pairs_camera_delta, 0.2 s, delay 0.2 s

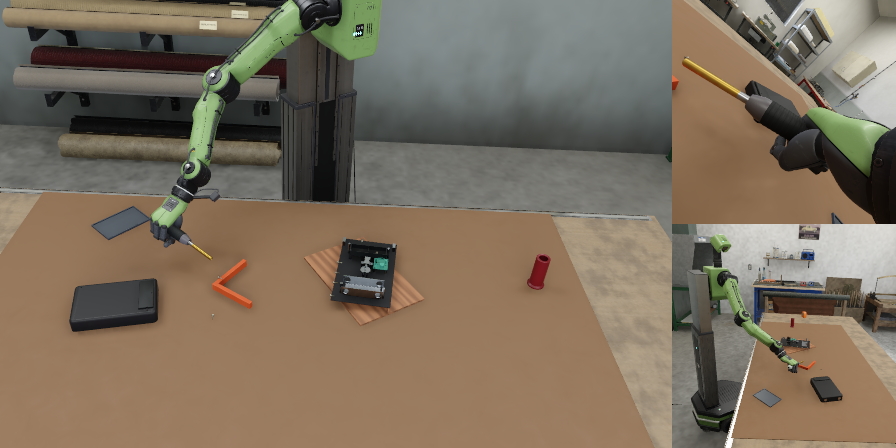R -491 56 1779, -29 84 46, -45 31 -84, 0, tips 35 63 103, 20 37 68, 6 37 67, -9 34 61. Base. Camera 1953, 4 -80 -60

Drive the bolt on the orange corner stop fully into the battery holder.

position x=-1 y=+31 z=+24 rotation rx=-0.3 ry=+0.0 rz=-0.1 thumb thumb_x=-1 thumb_y=+1 thumb_z=+0 index index_x=+2 index_y=+7 index_z=-11 middle middle_x=+0 middle_y=+8 middle_z=-10 ring ring_x=-1 ring_y=+10 ring_z=-8 | base forward=+0 left=+0 turn_left=+0.0
